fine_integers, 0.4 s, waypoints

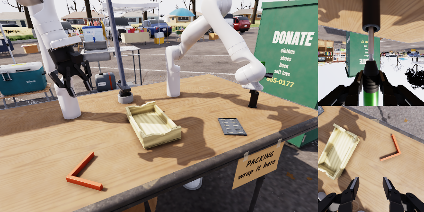R 419 -245 263, 14 20 -97, 47 -87 -12, 54. L 459 634 195, -48 84 -25, -87 -49 0, 33. Camera 1073 -218 460, -83 35 -43, 41 91 -4
41871,-24466,26273,-28767,-7083,-2755,5371,45902,63385,19532,-18055,10456,13990,3278

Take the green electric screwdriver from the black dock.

40834,-13338,31952,-25724,-10992,-5789,5777,45823,57880,23224,-20095,9121,12261,2295
